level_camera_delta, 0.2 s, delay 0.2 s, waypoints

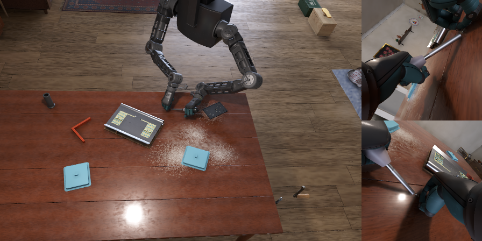R 30 1423 1151, 0 100 0, -47 0 -88, 0, tips 17 41 106, 20 50 107, 6 44 65, -10 42 58. L 167 1395 1051, -1 73 -68, 66 52 54, 0, tips 36 -63 103, 19 -34 72, 5 -34 71, -9 -30 65. Base. Camera 1419, 6 80 59, 100 -8 0

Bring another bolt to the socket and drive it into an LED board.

R502501498500500500500t504521485i504482485m500501498r500501498 L497501502500500500500t499498499i502490485m500489483r498487488 B500500500
